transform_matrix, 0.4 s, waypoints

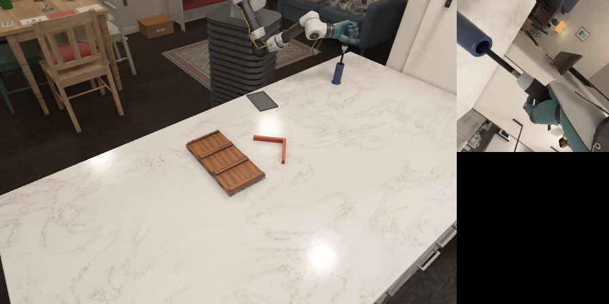R 683 -148 247, 100 -1 -4, 1 100 -9, 0, tips 35 62 104, 19 36 70, 5 35 70, -9 31 65, -23 36 55. Base. Camera 949 -1664 832, -41 62 -67, 84 54 -1
matrix: -0.042 0.005 0.999 0.683 -0.094 0.996 -0.009 -0.148 -0.995 -0.094 -0.041 0.247; gripper: 0.000; thumb: 0.035 0.062 0.104; index: 0.019 0.036 0.070; middle: 0.005 0.035 0.070; ring: -0.009 0.031 0.065; little: -0.023 0.036 0.055
base: 0.000 0.000 0.000

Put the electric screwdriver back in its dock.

matrix: -0.047 0.005 0.999 0.682 -0.094 0.996 -0.009 -0.149 -0.994 -0.094 -0.046 0.189; thumb: 0.034 0.064 0.102; index: 0.020 0.045 0.055; middle: 0.005 0.044 0.057; ring: -0.010 0.042 0.056; little: -0.021 0.043 0.050
